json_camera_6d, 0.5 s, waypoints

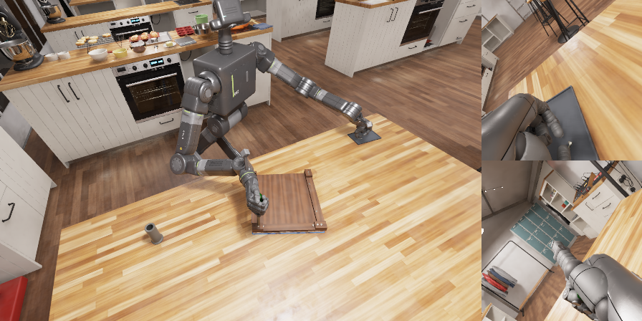R 111 147 746, 83 36 -43, -55 59 -59, 0, tips 65 95 80, 22 41 71, 5 41 71, -11 38 70, -29 44 74. L 663 -130 1270, 12 70 70, -91 36 -21, 3, tips 18 -34 106, 18 -60 108, 7 -43 75, -10 -40 66, -21 -39 59. Base. Camera 850, -7 -72 -69
{"right": {"position": [0.111, 0.147, 0.746], "rotation": [-0.041, -0.724, -0.688, -0.555, 0.589, -0.587], "gripper": 0.000, "thumb": [0.065, 0.095, 0.080], "index": [0.022, 0.041, 0.071], "middle": [0.005, 0.041, 0.071], "ring": [-0.011, 0.038, 0.070], "little": [-0.029, 0.044, 0.074]}, "left": {"position": [0.663, -0.130, 1.270], "rotation": [0.395, 0.614, -0.683, -0.911, 0.357, -0.205], "gripper": 0.003, "thumb": [0.018, -0.034, 0.106], "index": [0.018, -0.060, 0.108], "middle": [0.007, -0.043, 0.075], "ring": [-0.010, -0.040, 0.066], "little": [-0.021, -0.039, 0.059]}, "base": [0.000, 0.000, 0.000]}

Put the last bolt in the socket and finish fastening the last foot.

{"right": {"position": [0.111, 0.147, 0.745], "rotation": [-0.035, -0.727, -0.686, -0.558, 0.584, -0.590], "gripper": 0.000, "thumb": [0.064, 0.096, 0.080], "index": [0.022, 0.042, 0.067], "middle": [0.006, 0.043, 0.068], "ring": [-0.011, 0.039, 0.067], "little": [-0.029, 0.044, 0.072]}, "left": {"position": [0.660, -0.120, 1.286], "rotation": [0.535, 0.557, -0.636, -0.837, 0.451, -0.310], "gripper": 0.003, "thumb": [0.018, -0.033, 0.106], "index": [0.019, -0.060, 0.108], "middle": [0.007, -0.043, 0.075], "ring": [-0.010, -0.040, 0.066], "little": [-0.021, -0.040, 0.060]}, "base": [0.000, 0.000, 0.001]}
